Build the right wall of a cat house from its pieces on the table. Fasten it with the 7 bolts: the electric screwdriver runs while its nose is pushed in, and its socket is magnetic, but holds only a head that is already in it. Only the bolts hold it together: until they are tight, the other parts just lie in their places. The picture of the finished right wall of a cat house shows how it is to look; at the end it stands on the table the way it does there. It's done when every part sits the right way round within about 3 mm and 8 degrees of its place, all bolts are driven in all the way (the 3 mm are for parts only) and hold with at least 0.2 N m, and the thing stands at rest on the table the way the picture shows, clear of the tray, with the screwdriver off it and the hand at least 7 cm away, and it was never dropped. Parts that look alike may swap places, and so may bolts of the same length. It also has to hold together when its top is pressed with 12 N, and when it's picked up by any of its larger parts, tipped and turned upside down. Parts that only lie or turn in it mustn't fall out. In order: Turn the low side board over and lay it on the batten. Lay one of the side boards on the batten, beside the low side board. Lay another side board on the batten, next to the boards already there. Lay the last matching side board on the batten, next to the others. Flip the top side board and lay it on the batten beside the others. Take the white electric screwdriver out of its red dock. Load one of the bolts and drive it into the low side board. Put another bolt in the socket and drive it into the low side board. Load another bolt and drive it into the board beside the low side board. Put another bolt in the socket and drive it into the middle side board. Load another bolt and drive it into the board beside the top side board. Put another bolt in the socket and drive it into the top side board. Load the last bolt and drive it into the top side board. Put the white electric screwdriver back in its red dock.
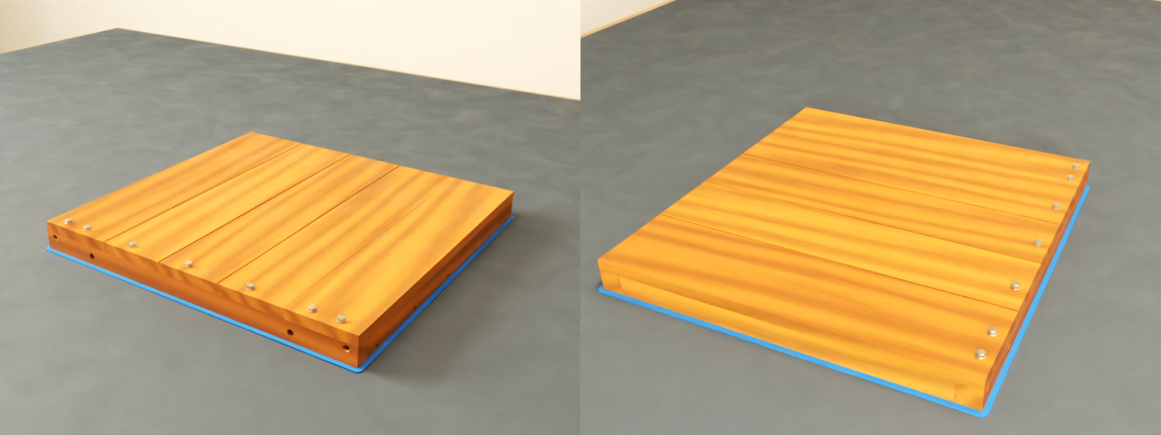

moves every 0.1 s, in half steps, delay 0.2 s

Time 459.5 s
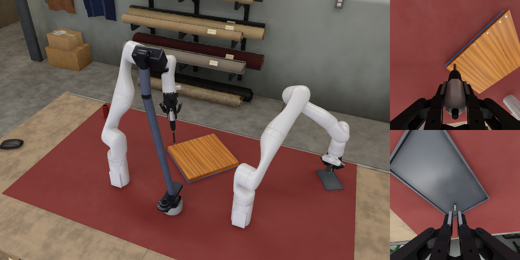C537 R691821588515596523418500557008e617696572 L473779647509596475594484471029e438662605

L499502503
hold
L499502503
L499502503503500501500
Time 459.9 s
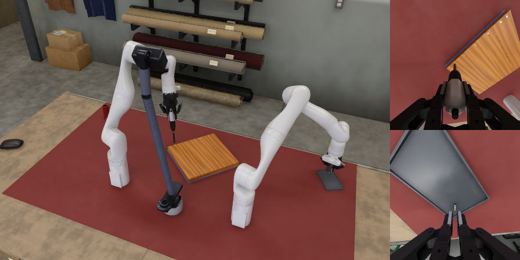C537 R691820588515596523418500557008e617696572 L473779647509596475594484471029e438662605

L500502496507500502500
L503496486511500502500
L506494476517500505500
L509494471520500508500
